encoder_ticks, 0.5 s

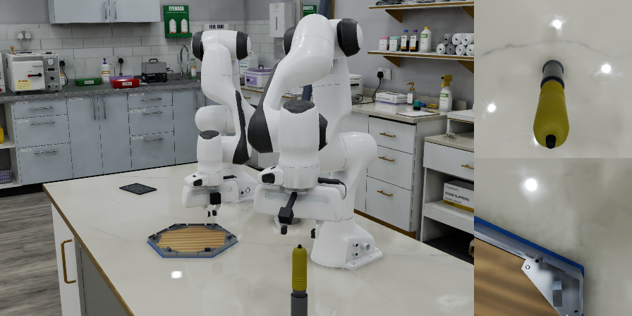R joints 59 10 -4 158 2 12 -34, 284 -48 66, 0 0 -100, -100 5 0, 14. L joints -83 -12 41 141 10 49 -10, 399 672 257, -1 1 -100, 64 -77 -1, 60. Camera 1062 1658 707, -45 -86 -23, -89 46 -2
2720,2161,2002,3848,2076,2183,1657,14,1101,1917,2509,3647,2158,2602,1937,60

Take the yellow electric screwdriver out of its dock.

2685,2106,1921,3856,2080,2233,1818,10,1101,1916,2509,3647,2158,2602,1938,60
